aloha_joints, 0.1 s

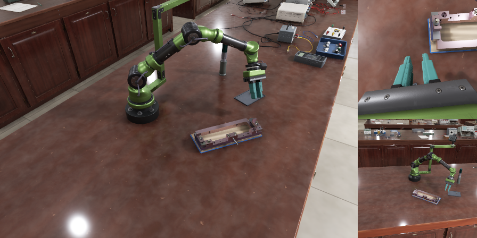R joints -34 47 14 70 -68 81 -109, 483 279 874, 39 -35 -85, -54 -83 9, 24. Camera 727 -774 1572, -42 65 -63, 85 53 -2
[-0.590, 0.819, 0.240, 1.217, -1.193, 1.412, -1.911, 0.25]

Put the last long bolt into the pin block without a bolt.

[-0.599, 0.919, 0.302, 1.017, -1.102, 1.510, -2.070, 0.25]
